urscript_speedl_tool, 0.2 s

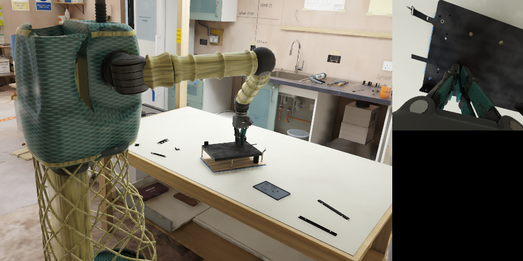R 271 699 1797, 2 100 -3, -93 0 -36, 7. Base. Camera 800, 1 34 94, 100 -4 0

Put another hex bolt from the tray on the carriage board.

speedl(in_tool([0.001, -0.001, 0.014, 0.00, 0.00, 0.00]), a=5)
rq_move(240)
set_base([0.000, 0.000, 0.00])
